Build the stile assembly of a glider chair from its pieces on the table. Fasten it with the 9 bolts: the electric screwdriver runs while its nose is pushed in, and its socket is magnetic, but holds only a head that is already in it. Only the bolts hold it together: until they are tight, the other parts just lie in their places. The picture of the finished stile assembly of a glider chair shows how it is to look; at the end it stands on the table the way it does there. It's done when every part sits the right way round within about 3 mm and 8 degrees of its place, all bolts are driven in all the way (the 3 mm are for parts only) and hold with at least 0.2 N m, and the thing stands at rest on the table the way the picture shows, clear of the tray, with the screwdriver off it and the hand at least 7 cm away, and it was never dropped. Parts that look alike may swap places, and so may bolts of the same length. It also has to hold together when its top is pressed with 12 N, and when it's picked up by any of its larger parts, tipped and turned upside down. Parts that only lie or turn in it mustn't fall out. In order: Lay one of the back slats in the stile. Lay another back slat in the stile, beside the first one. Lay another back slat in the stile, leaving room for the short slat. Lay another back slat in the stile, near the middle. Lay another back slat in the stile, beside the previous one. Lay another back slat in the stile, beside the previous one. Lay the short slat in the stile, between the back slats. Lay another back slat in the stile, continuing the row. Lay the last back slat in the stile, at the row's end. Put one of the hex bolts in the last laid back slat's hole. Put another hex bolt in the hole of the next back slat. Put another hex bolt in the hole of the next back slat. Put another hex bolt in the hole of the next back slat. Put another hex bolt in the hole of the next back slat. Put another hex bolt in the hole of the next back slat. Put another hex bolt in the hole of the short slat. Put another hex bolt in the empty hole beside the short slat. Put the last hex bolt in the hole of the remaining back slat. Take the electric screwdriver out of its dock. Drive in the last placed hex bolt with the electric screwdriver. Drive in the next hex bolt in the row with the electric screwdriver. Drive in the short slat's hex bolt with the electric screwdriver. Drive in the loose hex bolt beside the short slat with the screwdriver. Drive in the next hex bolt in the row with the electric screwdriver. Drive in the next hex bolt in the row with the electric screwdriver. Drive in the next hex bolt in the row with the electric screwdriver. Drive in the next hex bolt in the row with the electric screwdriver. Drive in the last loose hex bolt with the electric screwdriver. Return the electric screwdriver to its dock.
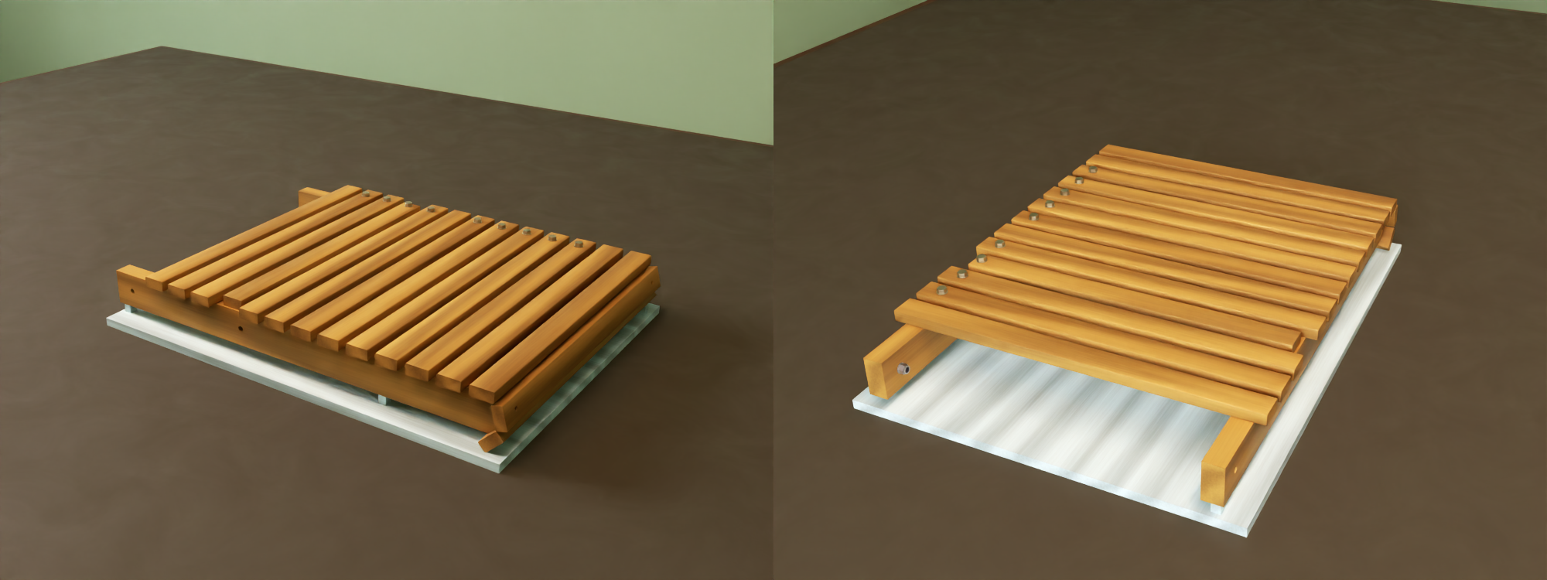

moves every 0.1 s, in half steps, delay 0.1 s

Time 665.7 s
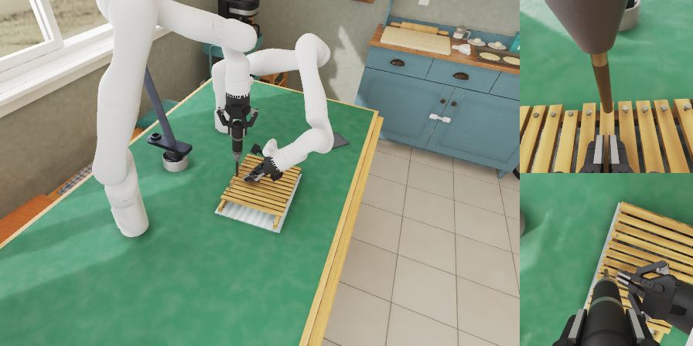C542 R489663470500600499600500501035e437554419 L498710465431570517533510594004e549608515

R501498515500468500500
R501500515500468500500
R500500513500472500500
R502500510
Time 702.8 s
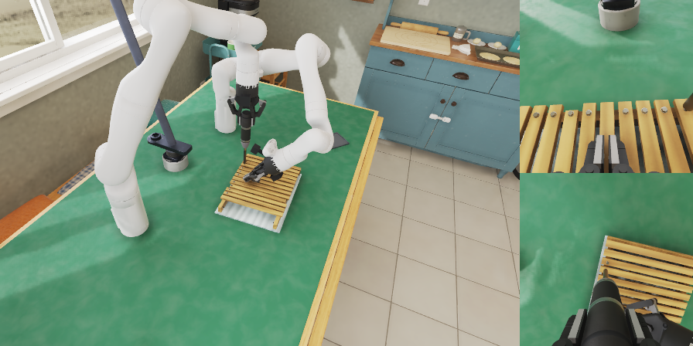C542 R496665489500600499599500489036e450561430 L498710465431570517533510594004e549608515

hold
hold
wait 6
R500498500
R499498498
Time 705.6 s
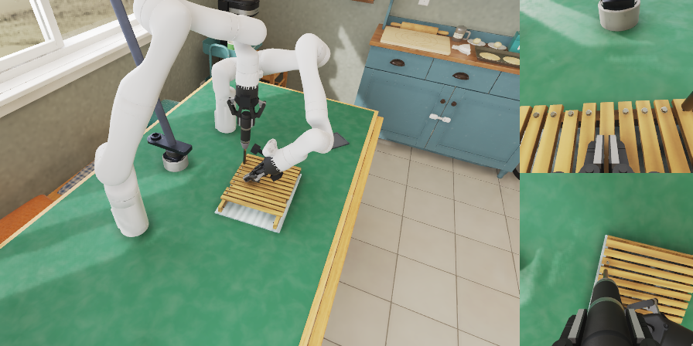C542 R496665489500600499599500489036e450561430 L498710465431570517533510594004e549608515

R499512498
R499512498
R499512498
R500512500
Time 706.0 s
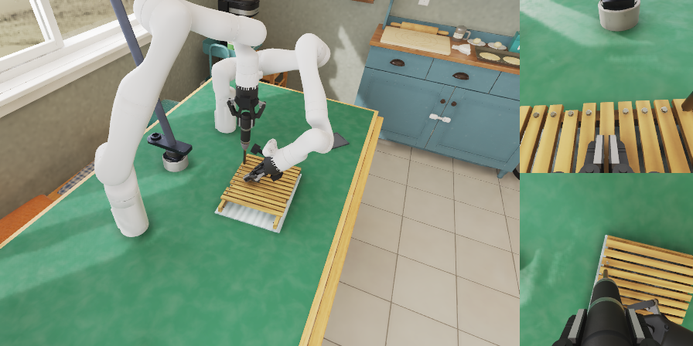C542 R496666489500600499599500489036e451561430 L498710465431570517533510594004e549608515

R500514500
hold
R499514498
hold
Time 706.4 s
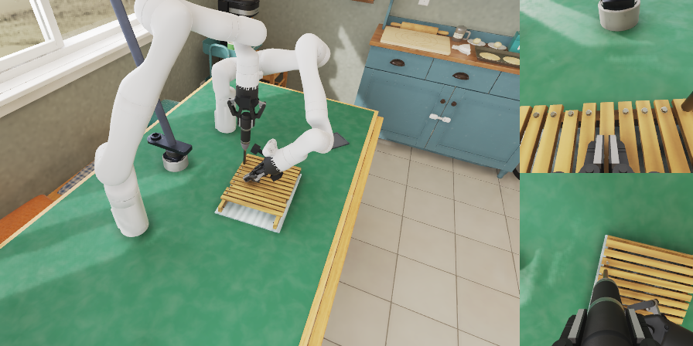C542 R496666489500600499599500489036e451561431 L498710465431570517533510594004e549608515

R499514498
hold
R499516498
hold
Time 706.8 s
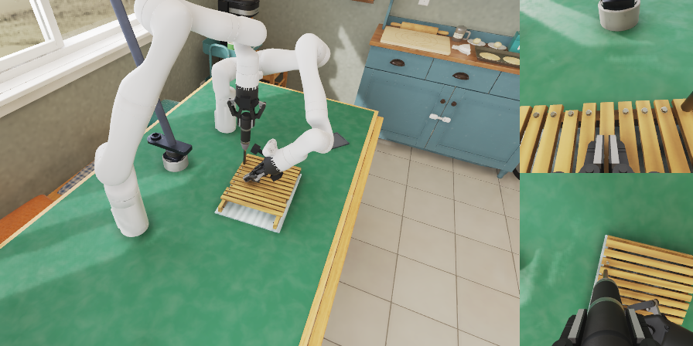C542 R496666489500600499599500489036e451561430 L498710465431570517533510594004e549608515

hold
hold
R499516498
hold
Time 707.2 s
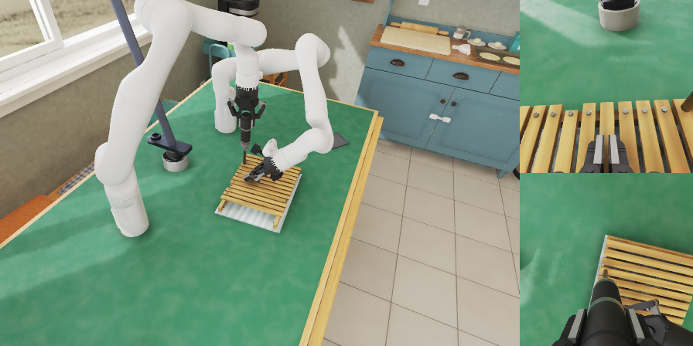C542 R496666489500600499599500489036e451561430 L498710465431570517533510594004e549608515

hold
hold
hold
hold
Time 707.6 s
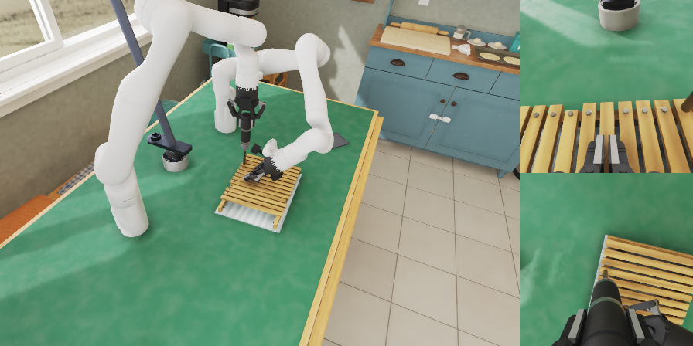C542 R496666489500600499599500489036e451561430 L498710465431570517533510594004e549608515

hold
hold
hold
hold
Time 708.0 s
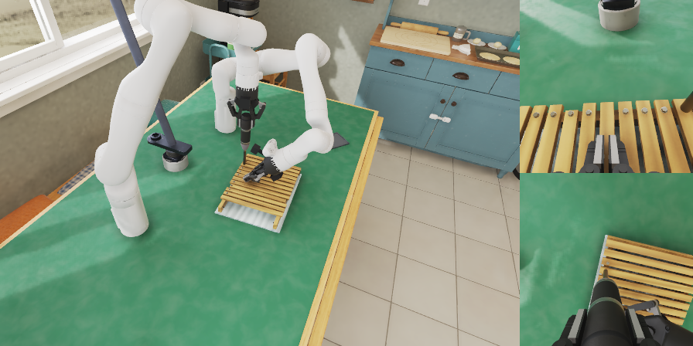C542 R496667489500600499599500489036e451561430 L498710465431570517533510594004e549608515

hold
R500514500
hold
R499514498
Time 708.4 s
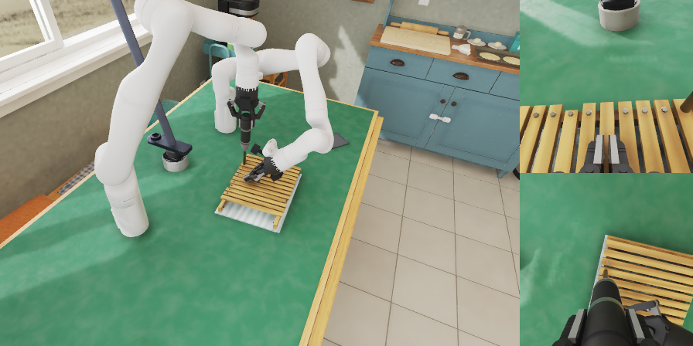C542 R496667489500600499599500489036e451561430 L498710465431570517533510594004e549608515

R499514498
hold
hold
hold
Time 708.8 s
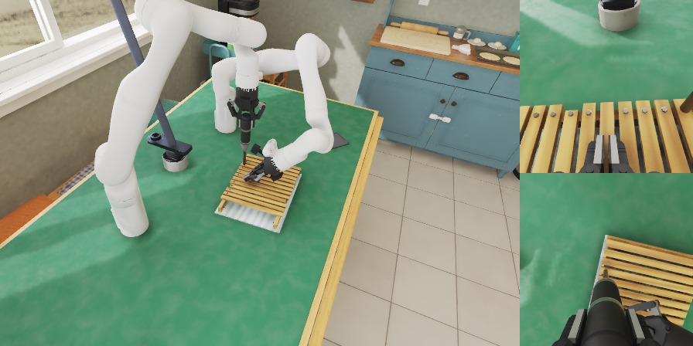C542 R496667489500600499599500489036e451561430 L498710465431570517533510594004e549608515

R499516498
hold
hold
hold
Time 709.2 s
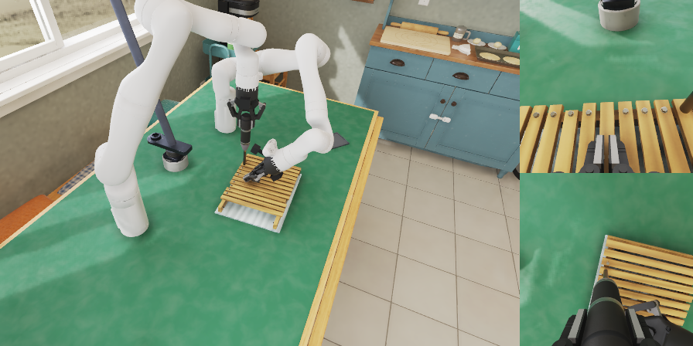C542 R496667489500600499599500489036e451561430 L498710465431570517533510594004e549608515

hold
hold
hold
hold
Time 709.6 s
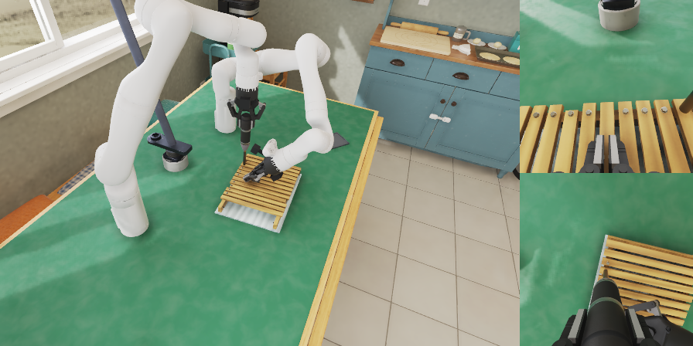C542 R496667489500600499599500489036e451561430 L498710465431570517533510594004e549608515

hold
hold
hold
hold
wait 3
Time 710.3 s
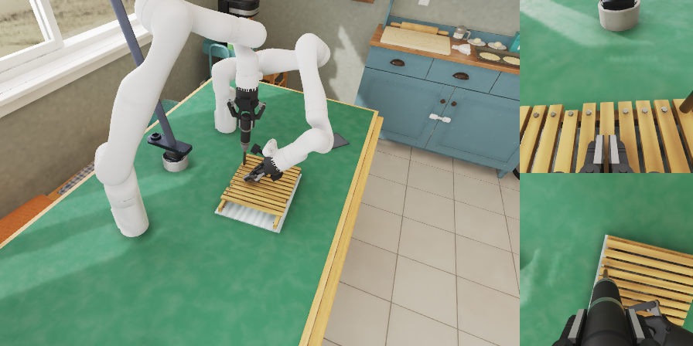C542 R496667489500600499599500489036e451561430 L498710465431570517533510594004e549608515

hold
R500512500
R500504500
R500492500
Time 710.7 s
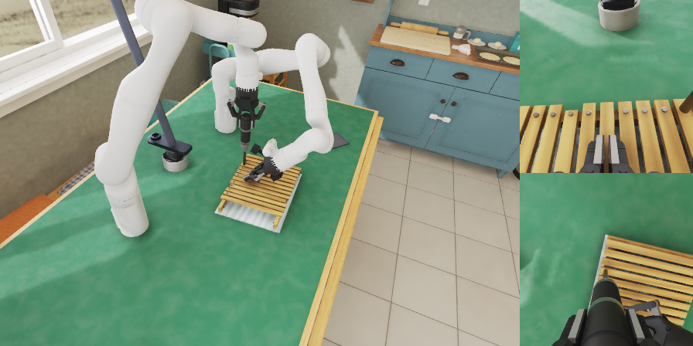C542 R496667489500600499599500489036e451561430 L498710465431570517533510594004e549608515

R500480500
R503478501
R509474507504502499500
R511486513
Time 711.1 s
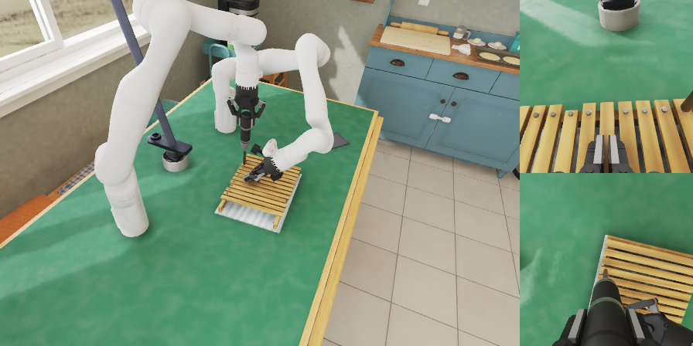C542 R496664489500600500599500489036e450560430 L498710465431570517533510594004e549608515

R510496509504500499500
hold
hold
hold
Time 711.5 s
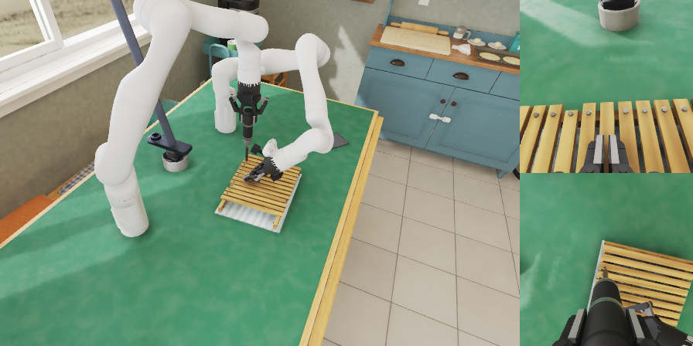C542 R498663491501600502599500488036e450561430 L498710465431570517533510594004e549608515

hold
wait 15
R500498500500496500500
R499498503500484500500
R499498503500476500500
